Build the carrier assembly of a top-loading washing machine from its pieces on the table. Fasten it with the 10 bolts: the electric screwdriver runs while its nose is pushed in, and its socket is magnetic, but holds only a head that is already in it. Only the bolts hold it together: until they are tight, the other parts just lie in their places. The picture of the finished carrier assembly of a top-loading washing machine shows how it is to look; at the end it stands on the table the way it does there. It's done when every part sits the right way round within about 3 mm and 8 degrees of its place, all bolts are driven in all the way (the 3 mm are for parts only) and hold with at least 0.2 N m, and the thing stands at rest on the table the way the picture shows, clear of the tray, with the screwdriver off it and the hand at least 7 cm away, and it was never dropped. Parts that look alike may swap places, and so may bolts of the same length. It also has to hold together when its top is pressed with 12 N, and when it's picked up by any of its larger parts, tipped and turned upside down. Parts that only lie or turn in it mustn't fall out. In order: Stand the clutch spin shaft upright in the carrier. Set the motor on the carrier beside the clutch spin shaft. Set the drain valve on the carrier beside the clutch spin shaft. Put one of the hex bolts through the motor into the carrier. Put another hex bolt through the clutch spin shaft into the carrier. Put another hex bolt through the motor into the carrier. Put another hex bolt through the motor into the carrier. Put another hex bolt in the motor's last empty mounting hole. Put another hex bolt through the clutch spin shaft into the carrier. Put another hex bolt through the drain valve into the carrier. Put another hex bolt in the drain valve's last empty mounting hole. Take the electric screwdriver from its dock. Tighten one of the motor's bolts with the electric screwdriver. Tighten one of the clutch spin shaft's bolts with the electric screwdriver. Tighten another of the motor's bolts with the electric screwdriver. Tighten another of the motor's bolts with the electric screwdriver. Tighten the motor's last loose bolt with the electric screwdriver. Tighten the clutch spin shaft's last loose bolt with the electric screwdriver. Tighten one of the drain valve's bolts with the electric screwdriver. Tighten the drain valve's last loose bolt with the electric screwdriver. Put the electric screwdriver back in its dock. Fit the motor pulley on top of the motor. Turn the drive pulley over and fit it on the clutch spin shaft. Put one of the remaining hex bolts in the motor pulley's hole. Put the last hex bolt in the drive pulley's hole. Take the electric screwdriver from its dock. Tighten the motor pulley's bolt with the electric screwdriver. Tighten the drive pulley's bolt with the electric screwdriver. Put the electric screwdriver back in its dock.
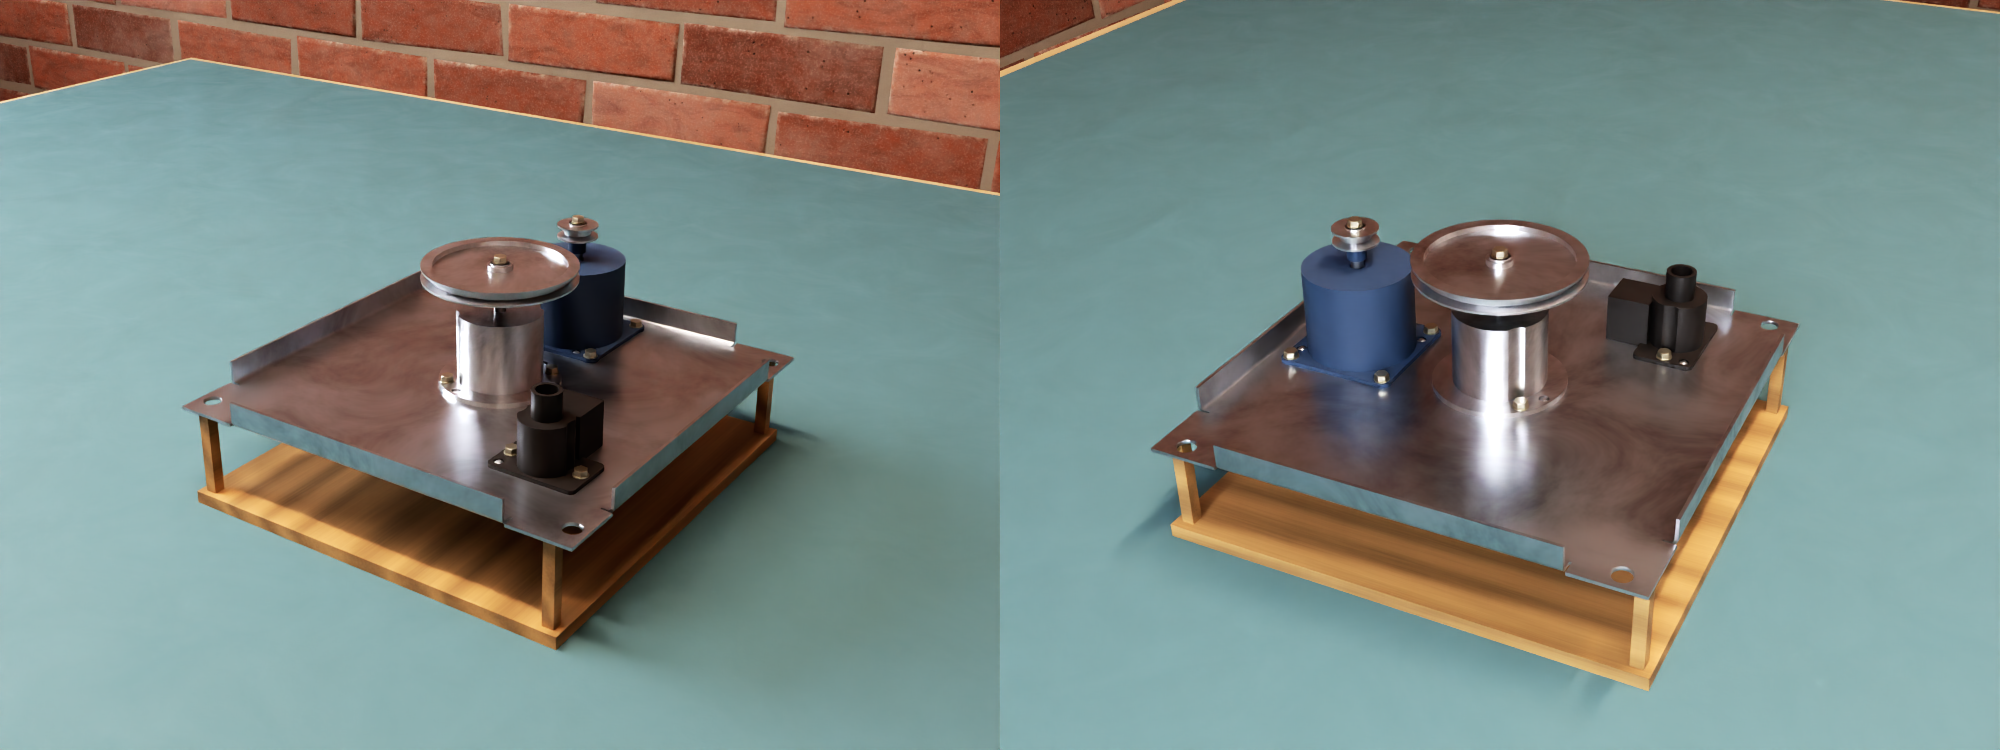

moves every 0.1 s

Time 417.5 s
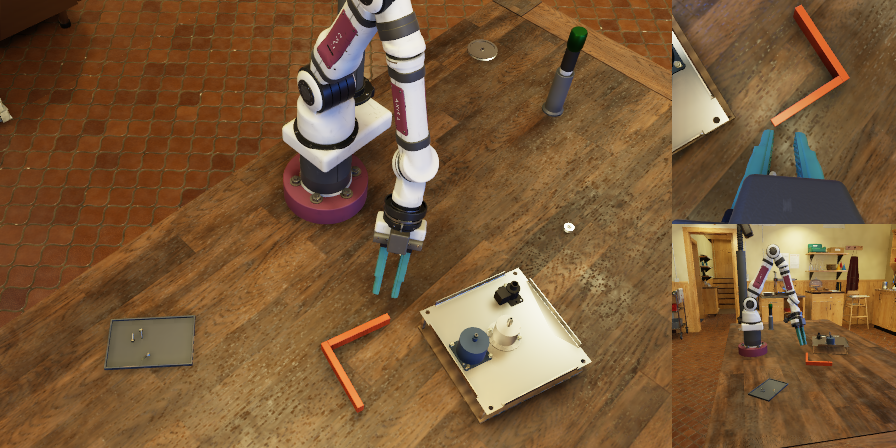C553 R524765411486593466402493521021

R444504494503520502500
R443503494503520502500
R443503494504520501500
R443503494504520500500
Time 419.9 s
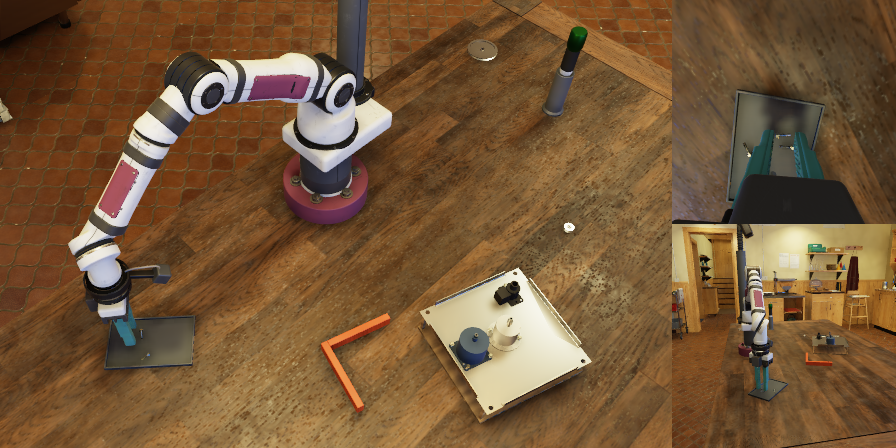C553 R417777396500600499484500599021

R500501500
hold
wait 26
R500501500500499500500
R500502500500498500500
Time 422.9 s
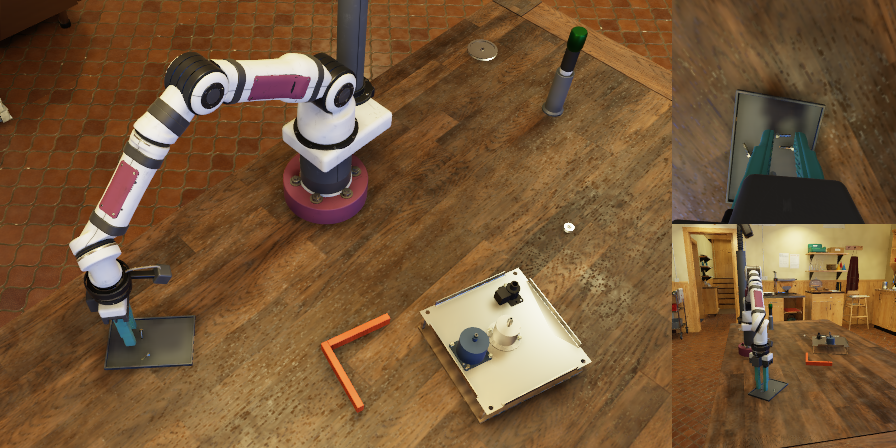C553 R417777396500600499484501599021

R500504500500497500500
R500505500501497500500
R500505500
R500504500500499500500
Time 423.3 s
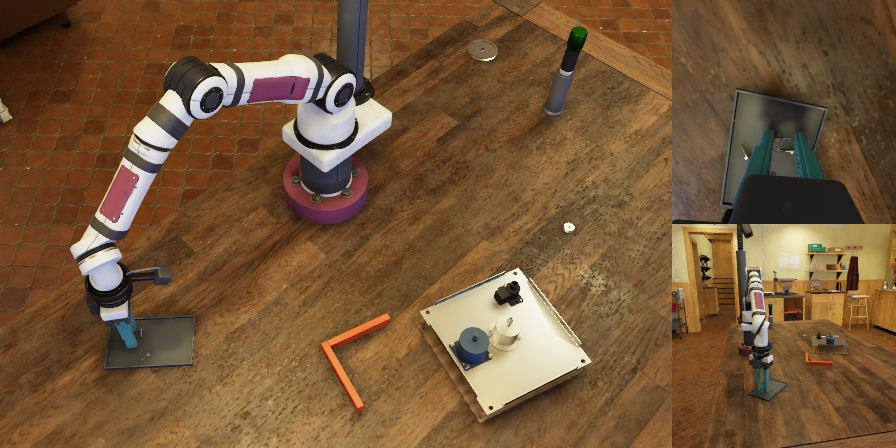C553 R418779396500600500480500598021

R500503500
hold
hold
R500500500500500500493
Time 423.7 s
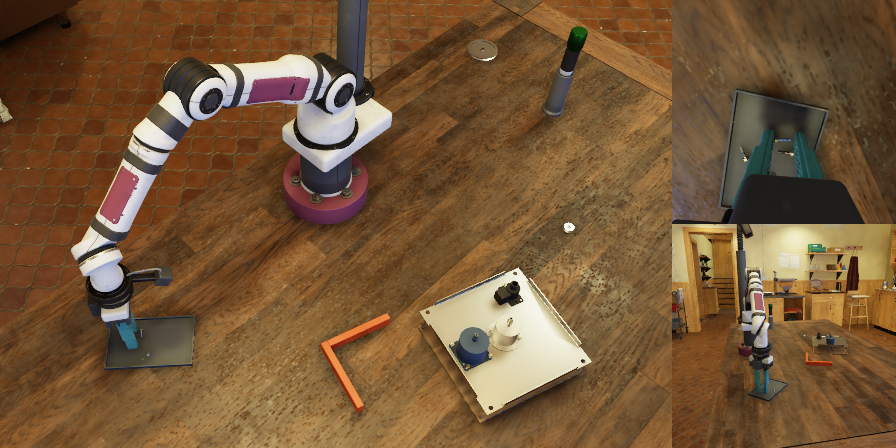C553 R418780396500600500480500598021

hold
hold
R500500500500500500493
hold
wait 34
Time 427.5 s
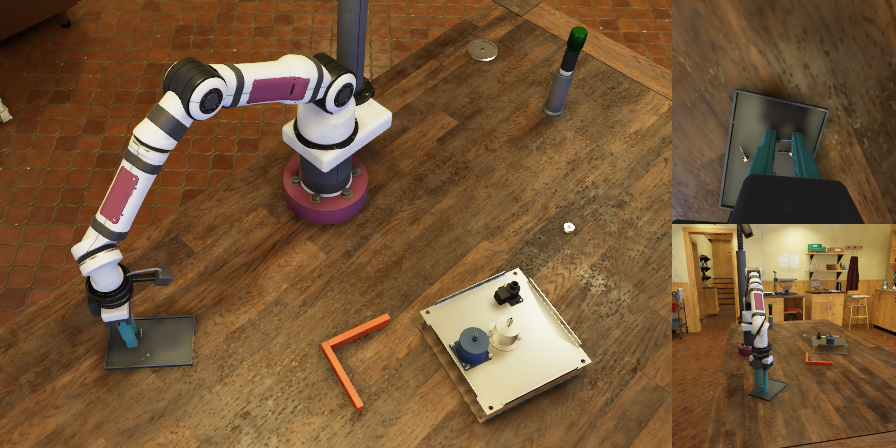C553 R418780396500600500480500598016

R501498500
R501496499
R501494499500498500500
R502492499500494500500
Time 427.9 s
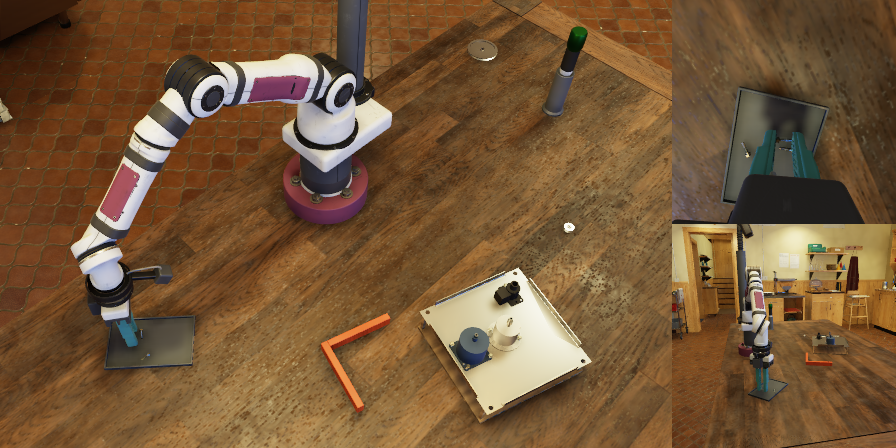C553 R418778396500600500478500597016

R504491498500489500500
R507491497501483499500
R510493497501476499500
R512496498500470500500
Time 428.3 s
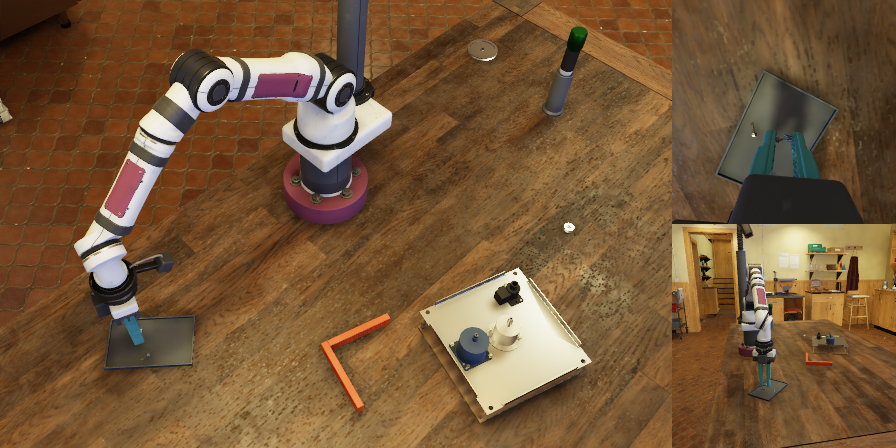C553 R421775395500600500451500587016

R514499497500466500500
R516500496500464499500
R516500496500463499500
R516500496500462500500
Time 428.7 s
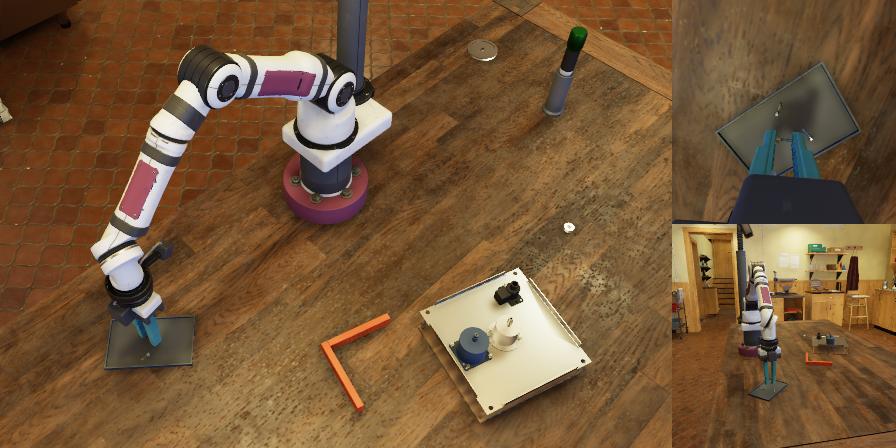C553 R428775393500600500414500550016

R515501496500465500500
R513502497500469500500
R511504498500474499500
R508505499500480499500
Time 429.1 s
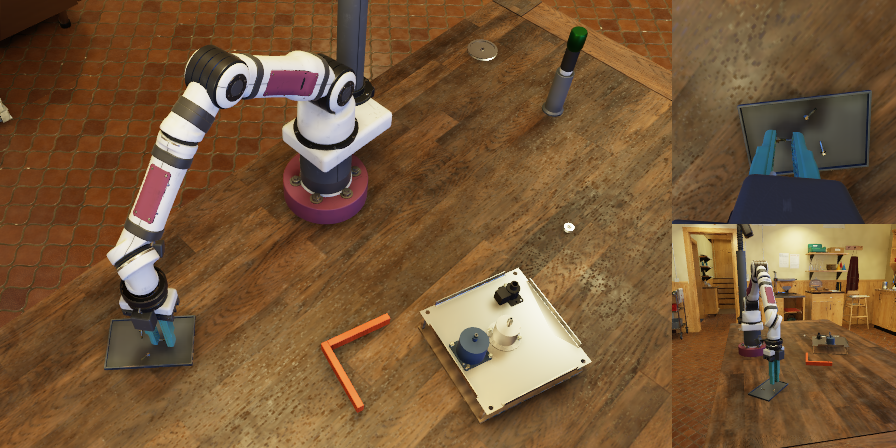C553 R433776392500600500400500510016

R504507499500487500500
R502508499500493500500
R501508499
R500506499
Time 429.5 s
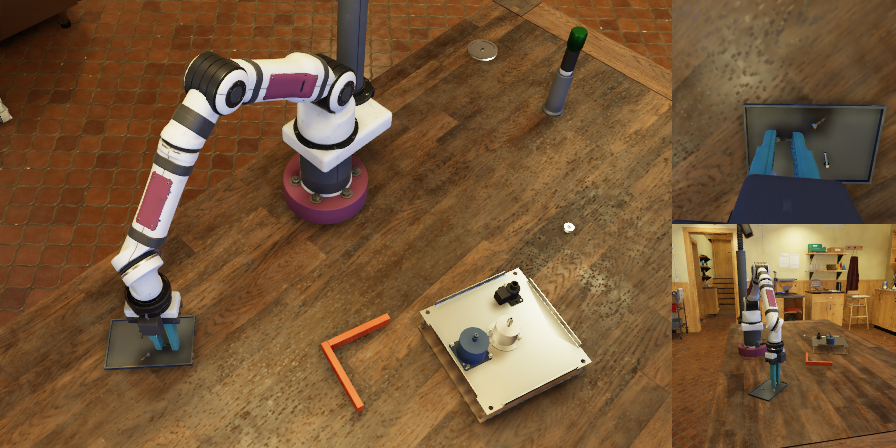C553 R434779392501600500400501501016

R500504500
R500502500
R500501500
R500500500500500500515
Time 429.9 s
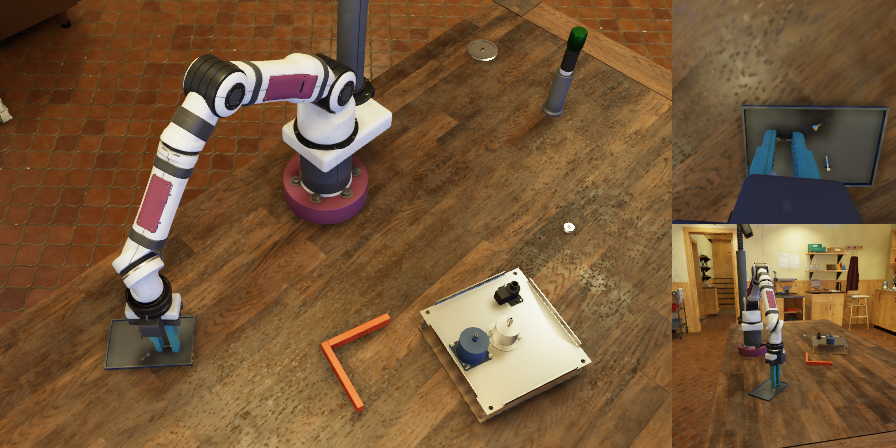C553 R434780392501600500400501501016

R500500500500500500507
hold
hold
hold
R500499500
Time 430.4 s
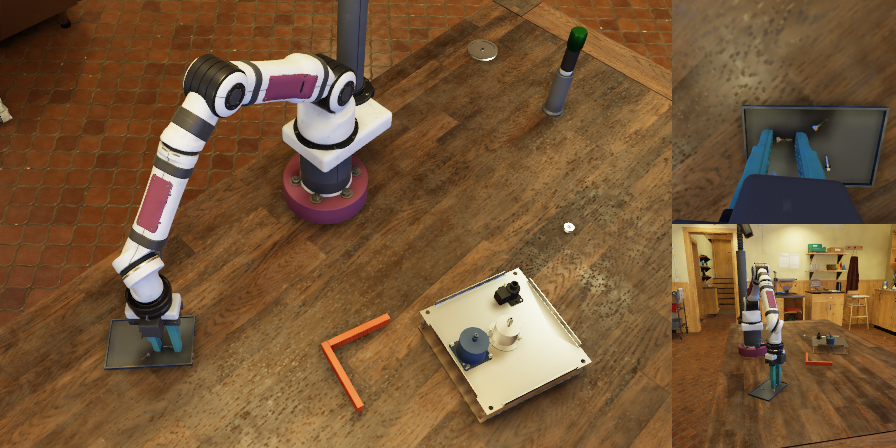C553 R434780392501600500400501501023

R500497500
R500494500501497501500
R501492501503493501500
R502493501507486501500
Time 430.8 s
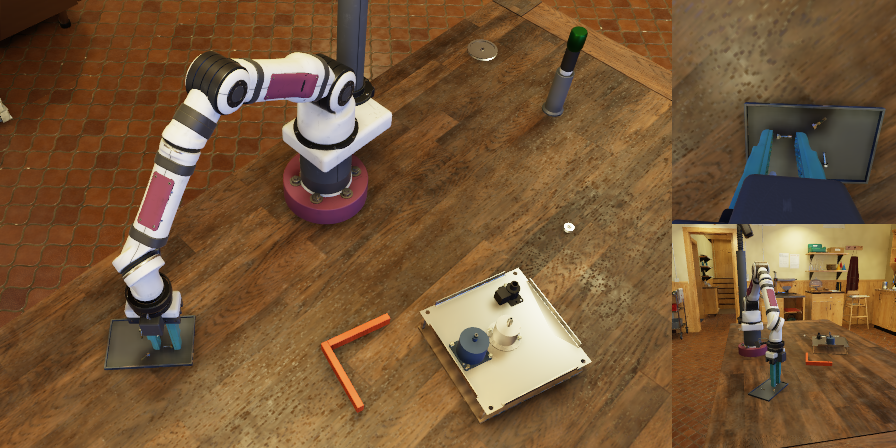C553 R434778392500600502400500496023

R502495501510479502500
R502497501513474503500
R502498501514471504500
R500499501513470506500
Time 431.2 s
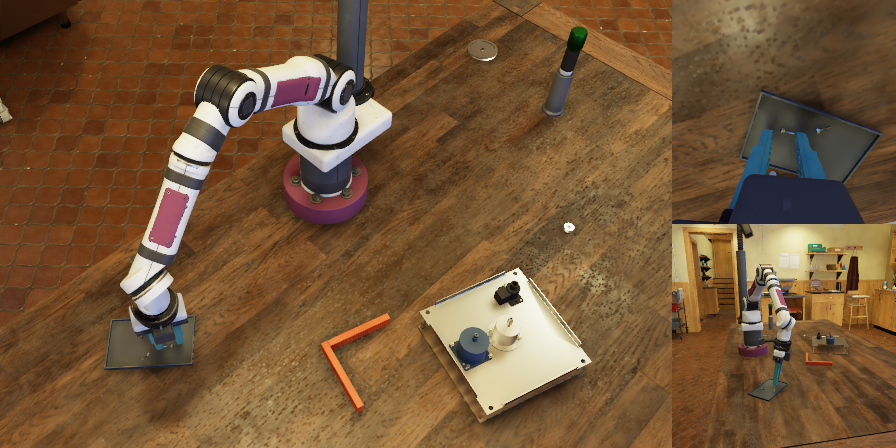C553 R435776392492598518408499462023

R499499501513470507493
R499499500512471509500
R499499500511471510500
R499499500509470511497
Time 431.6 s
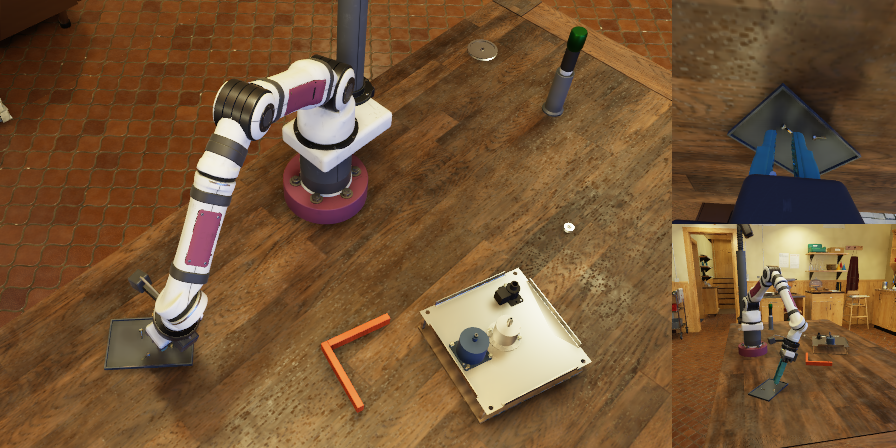C553 R434776393470592526433500426016

R499499500508470512500
R499499500507470513500
R498499499506471514500
R499500499505473516500
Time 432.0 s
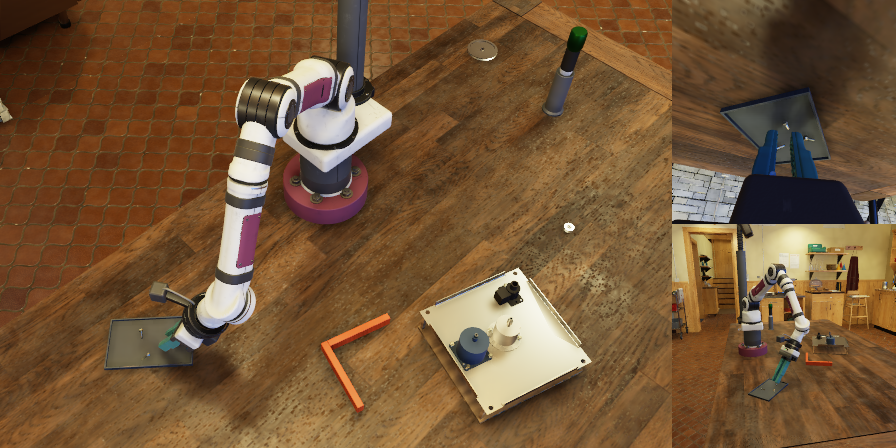C553 R433775393444581517470499405013

R500501499504475518500
R501503499504481521500
R501504499503489524500
R501503499501495522500
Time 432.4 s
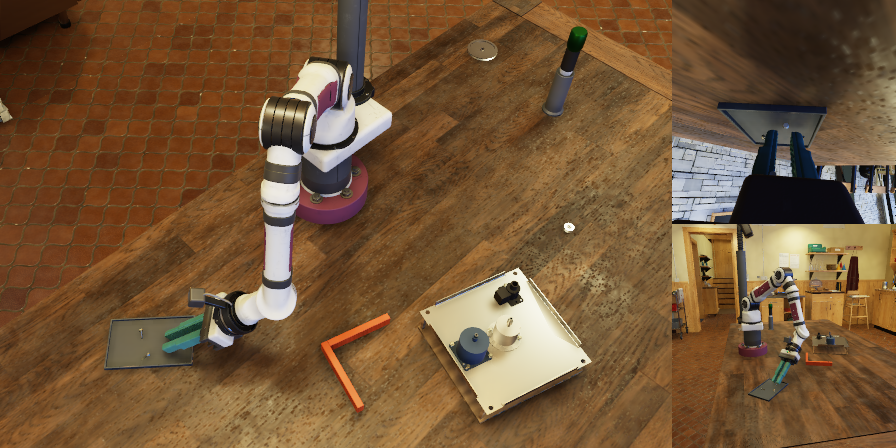C553 R434776392420560503497501400013

R501502499500498516500
R500501500500499509500
hold
R500500500500500501500
